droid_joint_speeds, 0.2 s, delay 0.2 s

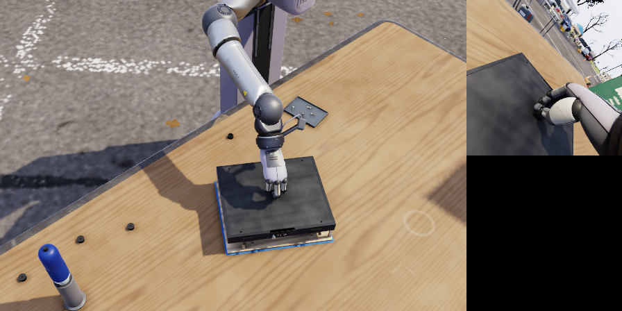R joints 115 71 50 62 -94 -44 31, 551 -557 845, 4 -2 -100, 83 -56 4, 0, tips 14 45 99, 20 43 104, 5 47 104, -8 34 51. Torso joints 656. Base. Camera 984 -1098 1788, -47 44 -77, 67 75 1

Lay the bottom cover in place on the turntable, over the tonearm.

[-0.03, -0.02, 0.00, -0.04, 0.03, 0.01, -0.02, 0.65, -0.001, -0.038, 0.003, -0.006, 0.001, 0.002, 0.000, 0.000, 0.000, 0.000, 0.000, 0.005, 0.000, 0.000, 0.000, 0.00]
